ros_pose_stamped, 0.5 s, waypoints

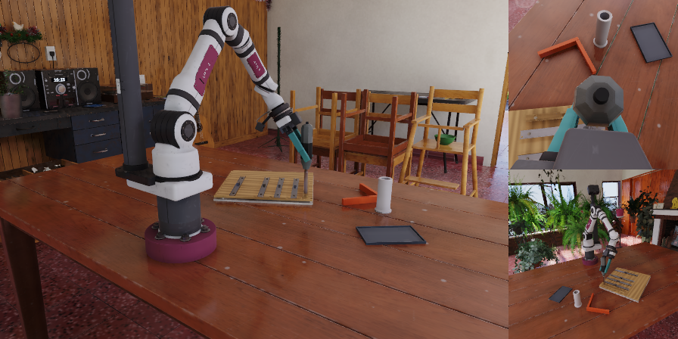R 452 -75 146, 19 -51 -84, -94 -35 0, 34. Camera -596 -710 457, 75 60 -28, 63 -78 -1
pose: {position: {x: 0.4515, y: -0.0747, z: 0.1465}, orientation: {x: 0.787, y: -0.548, z: 0.231, w: 0.162}}
gripper: {position: 0.0340}

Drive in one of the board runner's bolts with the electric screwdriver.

pose: {position: {x: 0.4506, y: -0.0733, z: 0.1424}, orientation: {x: 0.787, y: -0.549, z: 0.231, w: 0.159}}
gripper: {position: 0.0202}
